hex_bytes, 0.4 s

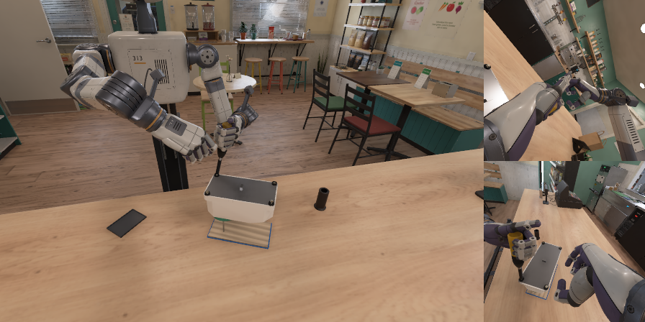R -107 326 530, 11 91 40, 96 0 -27, 17, tips 17 24 107, 17 70 108, 7 43 74, -10 40 66, -22 39 59. L -91 302 628, -86 -15 -49, -48 -13 87, 0, tips 67 -95 80, 22 -49 79, 5 -47 79, -12 -46 78, -29 -51 79. Base. Camera 687, 1 55 84, 100 -2 0

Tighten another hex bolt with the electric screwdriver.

800800800800800800D1F80080080080080080080080080080080080080080080079D8CA8F27F96BF906FFF800800800800800800800800800800800800800800800800800800
